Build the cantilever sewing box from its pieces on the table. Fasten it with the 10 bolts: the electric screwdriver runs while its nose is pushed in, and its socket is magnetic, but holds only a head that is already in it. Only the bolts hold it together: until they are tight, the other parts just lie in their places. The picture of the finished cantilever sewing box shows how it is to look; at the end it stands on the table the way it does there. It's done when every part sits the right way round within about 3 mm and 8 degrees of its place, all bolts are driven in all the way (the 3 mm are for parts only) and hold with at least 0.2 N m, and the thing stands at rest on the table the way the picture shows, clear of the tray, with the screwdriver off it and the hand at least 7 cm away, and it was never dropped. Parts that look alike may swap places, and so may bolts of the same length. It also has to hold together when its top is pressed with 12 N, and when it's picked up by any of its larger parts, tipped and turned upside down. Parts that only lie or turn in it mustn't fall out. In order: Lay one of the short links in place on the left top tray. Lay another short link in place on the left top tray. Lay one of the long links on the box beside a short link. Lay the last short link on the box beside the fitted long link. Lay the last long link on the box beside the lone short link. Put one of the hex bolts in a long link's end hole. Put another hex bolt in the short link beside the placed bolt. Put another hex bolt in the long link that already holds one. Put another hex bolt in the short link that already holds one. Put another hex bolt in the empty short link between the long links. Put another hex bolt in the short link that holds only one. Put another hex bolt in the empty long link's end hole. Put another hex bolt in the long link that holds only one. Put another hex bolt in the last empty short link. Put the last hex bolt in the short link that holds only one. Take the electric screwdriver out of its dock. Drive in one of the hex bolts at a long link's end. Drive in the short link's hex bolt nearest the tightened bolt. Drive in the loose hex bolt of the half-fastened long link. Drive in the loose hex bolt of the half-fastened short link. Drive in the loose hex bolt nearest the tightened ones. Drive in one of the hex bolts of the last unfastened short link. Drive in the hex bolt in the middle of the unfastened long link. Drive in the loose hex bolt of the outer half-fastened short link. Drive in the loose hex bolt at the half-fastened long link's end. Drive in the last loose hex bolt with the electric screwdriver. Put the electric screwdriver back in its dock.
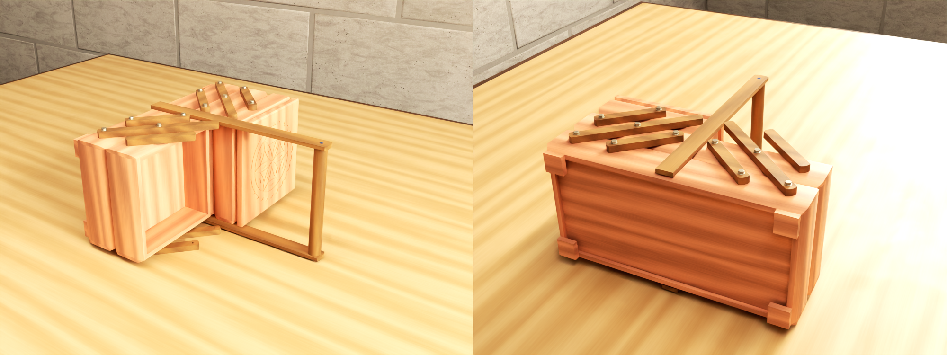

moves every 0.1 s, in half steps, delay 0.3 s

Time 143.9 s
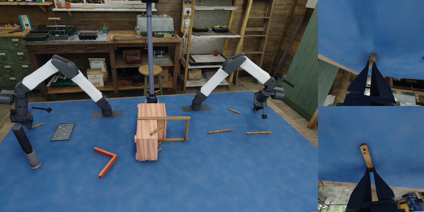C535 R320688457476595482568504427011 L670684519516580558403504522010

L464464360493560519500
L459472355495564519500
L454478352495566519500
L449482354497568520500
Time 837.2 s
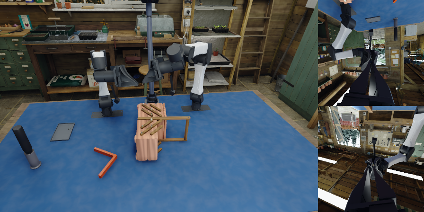C535 R477612450599490487515529595014 L483607456405530505488477404006

R443542393542552505500 L545640560520504430500
R426556384548560506500 L552628553517506436500
R410570384551564509500 L548608540510504449500
R399582390555566509500 L540586527504504464500
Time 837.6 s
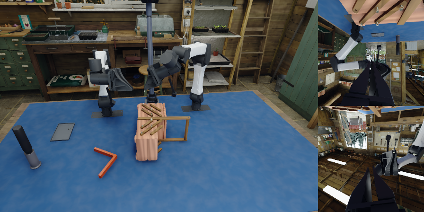C535 R472615441596492474527519594010 L484621463413549510482488402006

R391590401557564511500 L528564513
R383596412557564511500 L516542503
R376600427557564513500 L506526499
R371602444559562514500 L498516500
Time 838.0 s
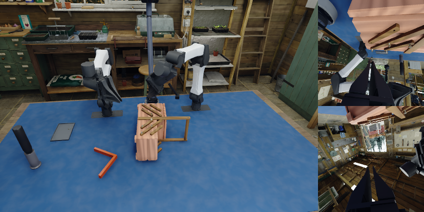C535 R460622424584504446554500584010 L490637469428567516478500402006

R368604462559562514500 L494510499
R364608477561560514500 L494506497
R363610494562560514500
R363608508564558515500 L497500493
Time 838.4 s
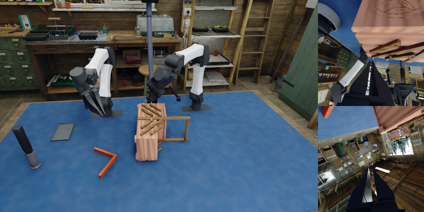C535 R442634412564523427577484562010 L491642470430570517478501402006

R364604526566556515500
R367604545566554515500
R372602564569552513500
R377596581571550512500
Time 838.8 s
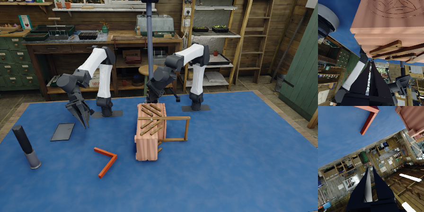C535 R423648409540547421591475532010 L491642470430570516478500403006

R383586596573548510500
R389576609575546510500
R398570627580542509500
R405562642582540506500
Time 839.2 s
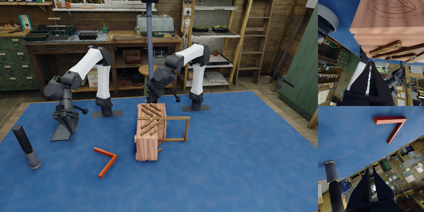C535 R403661414518570431597475500010 L491642470430570516478500403006

R417554657583536502500
R428546662583534500500
R443538661580528497500
R455534649572522494500
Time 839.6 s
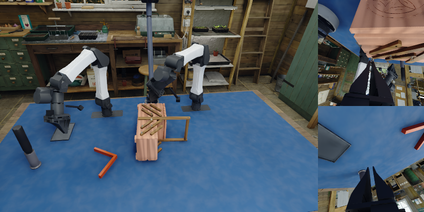C535 R387670429503590456594482470010 L491642470430570516478500403006

R468538620558516495500
R477542589543508497500
R487540555
R491536531516500501500
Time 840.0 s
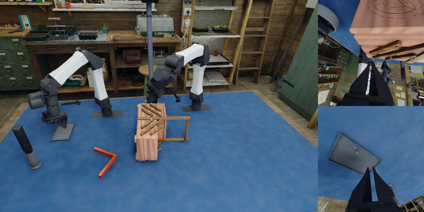C535 R378676449501599489587493451010 L491642470430570516478500403006

R489528514
R489522506
R489518502
R489514502
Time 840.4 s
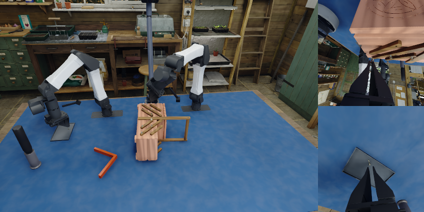C535 R377682458504600503585499448010 L491642470430570516478500403006

hold
hold
R494504501500498502500
hold
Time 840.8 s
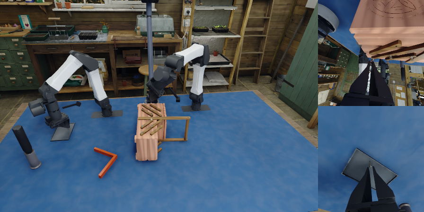C535 R376684458503600504585500447010 L491642470430570516478500403006

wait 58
R498508500 L501502494
R500516498 L503504492
R502520498 L503508492
R500520498 L501508494
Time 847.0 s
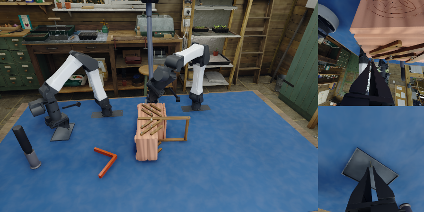C535 R375685458503600504585500448010 L491642470430570516478500403006

R496516497 L501506494
R494514497 L499504494
R495512495 L499504494
R495510495 L499506494
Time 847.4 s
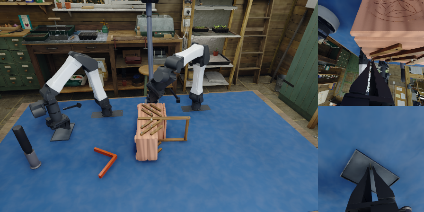C535 R376687459503600504586499448010 L491644470430570516478501402006

R495508495498500502500 L499506494
L499508494
hold
hold
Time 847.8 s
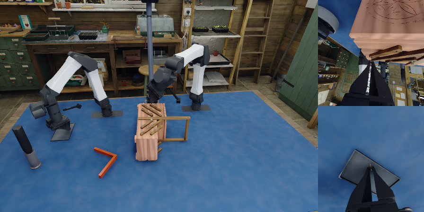C535 R376688458503600504586500448010 L492645470430570516478500402006

hold
R495508495498500502495
hold
hold
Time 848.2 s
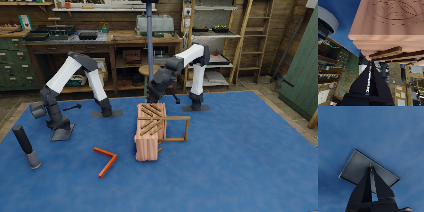C535 R376688458503600504586500448010 L491645470430569516478500402006

hold
R495508495498500502497
hold
R495508495498500502504
hold
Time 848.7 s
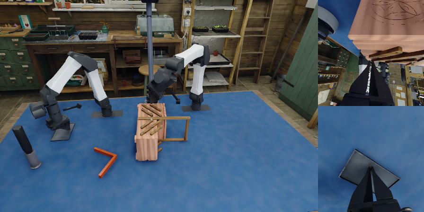C535 R376688458503600504586499448006 L491645470430569516478500402006

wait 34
R497504495 L501502496
R498498498 L498502498
R498492498 L498504500
R497486495 L498506498
R490486486500500502500 L501506496
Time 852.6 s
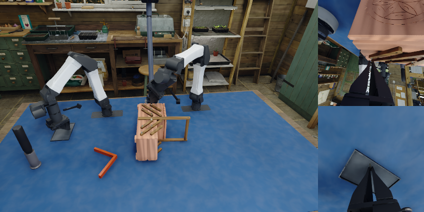C535 R376688458503600504585499448006 L491645470430569516478500403006

R483490471 L501506496
R476494460 L501504496496498499514
R475498453 L501502496496498499507
R476498451
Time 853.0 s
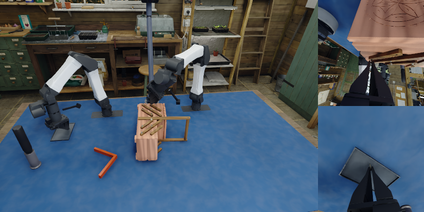C535 R375687457502600503586500448006 L491646470430569516477500403006

R478498452 L501496494
R477498454 L501492496
R477500454 L503486496
R480504460 L507476497
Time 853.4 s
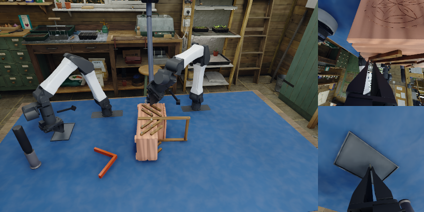C535 R371686450502600503586500449006 L491647470430570516478500403013

R486512471 L511466498
R492514485 L512468500
R497514493 L512478504
R498510498 L511492506
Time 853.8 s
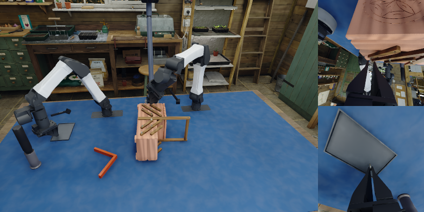C535 R366686442501600502586500449006 L491644469429569514478498402013

hold
hold
hold
hold
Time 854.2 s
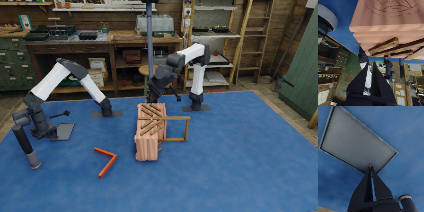C535 R366688441502600503586500449006 L492641469429569514479498402013

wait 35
R500504498500502500515
R500504498500502500506
hold
hold
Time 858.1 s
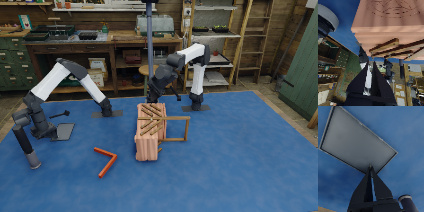C535 R366688441502600503586500449006 L492641469430569514479499402013

hold
hold
hold
hold
hold
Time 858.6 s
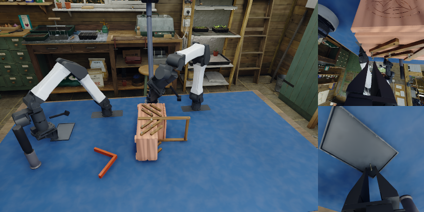C535 R366688441502600504586500449021 L492641469430569514479499402013

R500502500
R500500500
R500494500
R500488500
R500482500
R500478500495502503500
R500478500488504508500
R500478500478504513500
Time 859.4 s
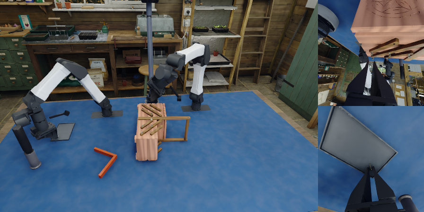C535 R366688440502600503586500448012 L492641469429569514479499402013

R502476498468504521500
R499474494457504527500
R498470488448504534500
R494468485443504537500
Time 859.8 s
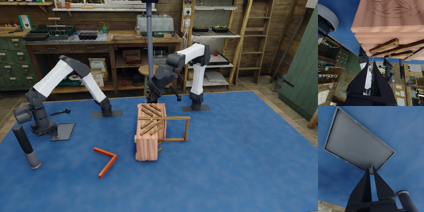C535 R366684442499600499585501448012 L492641469429569514479498402013

R493468481439504540500
R493470479439502540500
R492478476441502541500
R488492474447500536500
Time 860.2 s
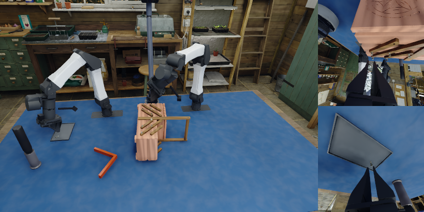C535 R368680444484596479584502446012 L492641469429569514479499402013

R485514469459500528500
R481526468
R479526468
R478520472484500510500
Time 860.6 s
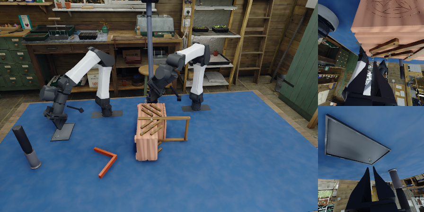C535 R370679445470586460583504445012 L492641469429569514479498402013

R481514479
R484510485
R486506488
R489504490
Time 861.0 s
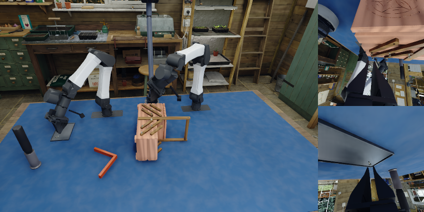C535 R369684443465581453583504445012 L492641469429569514479498402013

hold
hold
hold
hold
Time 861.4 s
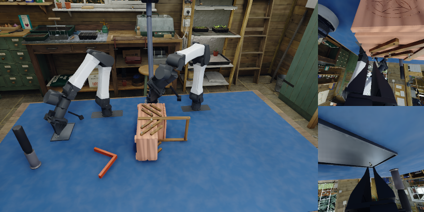C535 R367686442463579451583504444012 L492641469429569514479498402013

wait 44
R499500496498494500500
R497502493500486502500
R497502491500480502500
hold
hold
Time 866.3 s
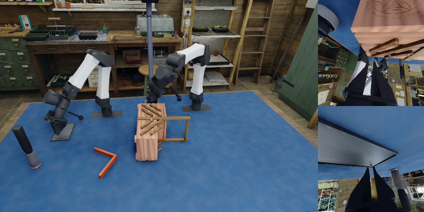C535 R366686442463578450583504444012 L492641469429569514479498402013

R499498492498490502500
hold
hold
hold
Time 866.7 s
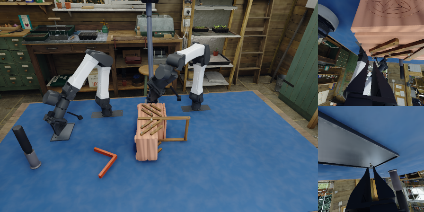C535 R366687442466579448586504449012 L492641469429569514479498402013

hold
hold
hold
hold
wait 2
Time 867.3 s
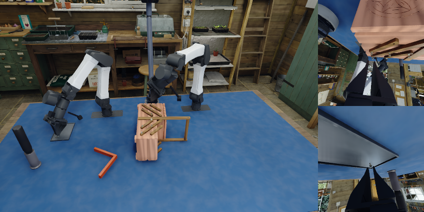C535 R366687441467579448587504451012 L492641469429569514479498402013

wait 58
R498500498
R498506500
R498510500
R500512498
R499510496
R497508493
hold
R497504493
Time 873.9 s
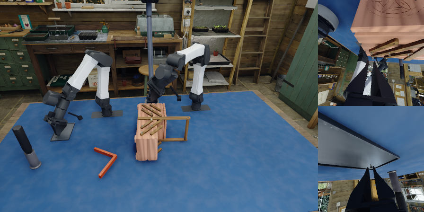C535 R366688442467579448587504451012 L492641469429569514479498402013

hold
hold
R498504498500498502488
R500504498500498500500
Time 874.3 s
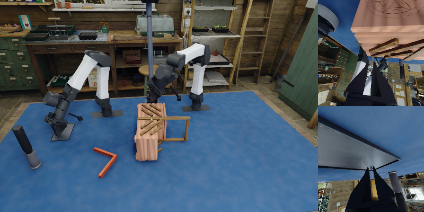C535 R366689442467578448587504451012 L492641469429569514479498402013

hold
hold
hold
hold
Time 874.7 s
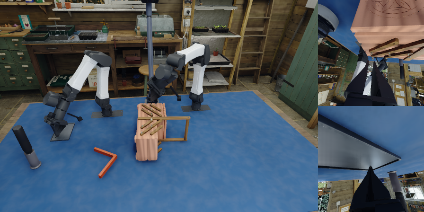C535 R366689441466578447587504451001 L492641469429569514479498402013

hold
hold
hold
hold
hold
R502504502
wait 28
R502494500 L502494502500502500505
R502476498 L502482502502502500500
R510454489498496500500 L497460495501500508497
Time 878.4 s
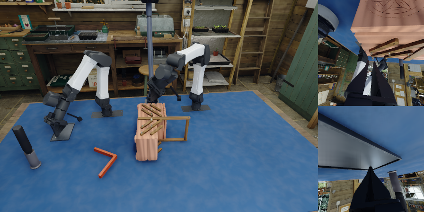C535 R366689441466577446587504451001 L492641469429569514479498402013

R520434479494492499500 L492436485499498518500
R539424460486482498500 L486414473497496532500
R559422435478470498500 L482396463495496544500
R582422418470460497500 L483380459493498554500
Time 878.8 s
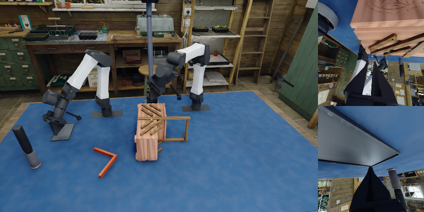C535 R365684439466576445588505452001 L492637468428568513479497402015

R600424409466452496500 L487368457488502559500
R615424408464448496500 L490362462484506560500
R625424409463446494500 L493366470482508558500
R629424416463444494500 L481388481484510548500
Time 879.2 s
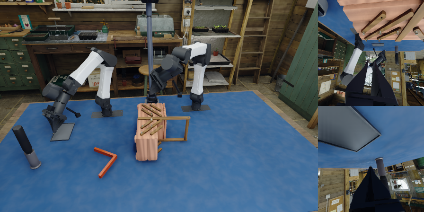C535 R372672430472569433593503464001 L491624462417555508484490402015

R632424427461444493500 L463424492488508535500
R634422439461444493500 L452458498
R638420448461444493500 L455480501
R641418458463444494500 L468492497
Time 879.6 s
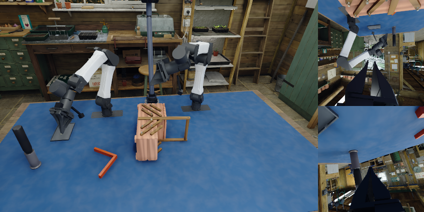C535 R390663418493557418600498491001 L491608457406534505487479403015

R643418469463442492500 L484496489
R645416481463442492500 L492498485
R647418494463440492500 L497500483
R649418508465440490500
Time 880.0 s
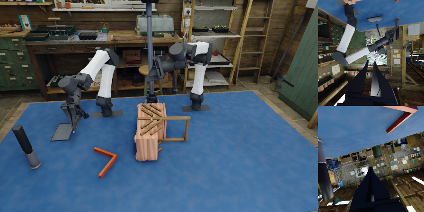C535 R410652411518542411598497519001 L485605458404528508485476404015

R649420521465440490500
R644420536467440490500 L499496494
R640420550467438490500
R634420561467438490500
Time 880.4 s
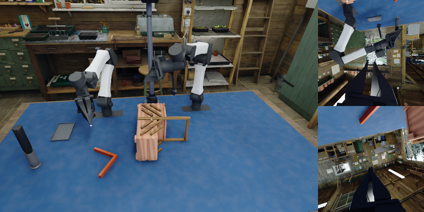C535 R431642410545527415589500547001 L485605456404528507486476404015

R628422570467438489500
R624422581467438489500
R621422591469436489500
R613422602469436489500
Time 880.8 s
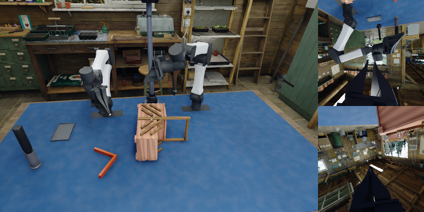C535 R452631417569513429571506570001 L485605456404528507486476404015

R603426612469436489500
R588430616469440489500
R573438611471446489500
R559450599477454492500
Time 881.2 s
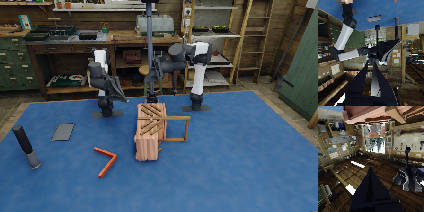C535 R470621430588501452547514587001 L485605456404528507486476404015

R543464582481462495500
R529474559487472496500
R516482537490480496500
R507486521
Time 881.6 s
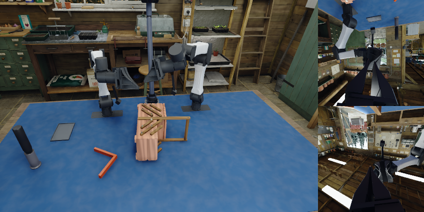C535 R481613445597492478524524594001 L485605456404528507486476404015

hold
hold
hold
hold
